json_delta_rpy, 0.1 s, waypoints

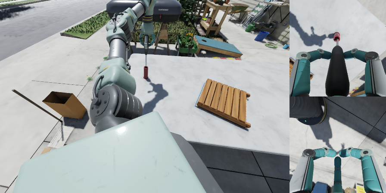R 442 -325 1032, 0 0 -100, 81 -58 0, 10, tips 0 -13 133, 11 6 133, -11 6 133. L 358 735 1040, -1 1 -100, -49 87 1, 27, tips 0 23 133, 20 -13 133, -16 -8 132. Base. Head 67 50. Camera 56 72 1355, 25 58 -77, 92 -40 0

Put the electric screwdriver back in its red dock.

{"right": {"position": {"x": -0.6, "y": 0.0, "z": 0.3}, "thumb": {"thumb_x": 0.0, "thumb_y": 0.0, "thumb_z": -0.1}, "index": {"index_x": 0.0, "index_y": 0.1, "index_z": -0.1}, "middle": {"middle_x": -0.1, "middle_y": 0.0, "middle_z": -0.1}}, "left": {"position": {"x": -1.8, "y": -2.4, "z": -41.7}, "grip": 0.09, "thumb": {"thumb_x": 0.0, "thumb_y": -16.0, "thumb_z": -10.8}, "index": {"index_x": -19.4, "index_y": 12.7, "index_z": -14.1}, "middle": {"middle_x": 17.6, "middle_y": 11.1, "middle_z": -14.8}}, "base": {"forward": -0.6, "left": 0.5, "turn_left": 0.0}, "head": {"pan": -0.4, "tilt": 0.0}}
